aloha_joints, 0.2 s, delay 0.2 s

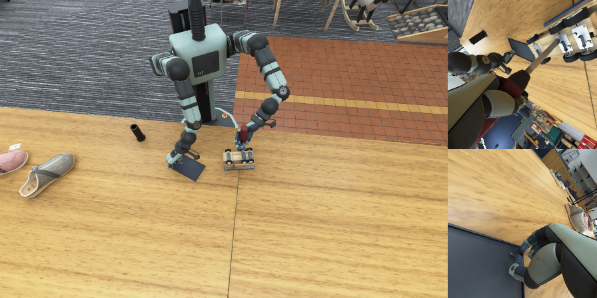R joints 126 -7 0 100 37 -21 75, 501 -325 14, 0 -3 -100, 9 -100 3, 0, tips 15 30 90, 15 49 92, 5 36 62, -8 34 55. L joints 126 -9 -8 65 -63 -10 -117, 642 -29 206, 80 -47 -38, 60 71 37, 0, tips 15 -53 99, 18 -64 105, 4 -33 102, -10 -49 102. Torso joints 605. Base. Camera 1013 -270 983, -45 18 -87, 40 92 -1
[2.202, -0.152, -0.135, 1.127, -1.106, -0.172, -2.036, 0.00, 0.015, -0.053, 0.099, 0.018, -0.064, 0.105, 0.004, -0.033, 0.102, -0.010, -0.049, 0.102, 2.191, -0.124, -0.008, 1.744, 0.643, -0.364, 1.317, 0.00, 0.015, 0.030, 0.090, 0.015, 0.049, 0.092, 0.005, 0.036, 0.062, -0.008, 0.034, 0.055, 0.605, 0.000, 0.000, 0.000]

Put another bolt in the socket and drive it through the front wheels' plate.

[2.194, -0.153, -0.135, 1.129, -1.104, -0.166, -2.044, 0.00, 0.017, -0.077, 0.081, 0.018, -0.057, 0.104, 0.005, -0.026, 0.097, -0.010, -0.050, 0.102, 2.144, -0.122, -0.011, 1.714, 0.643, -0.351, 1.326, 0.00, 0.015, 0.030, 0.090, 0.015, 0.048, 0.092, 0.005, 0.036, 0.062, -0.009, 0.034, 0.055, 0.605, 0.000, 0.000, 0.000]
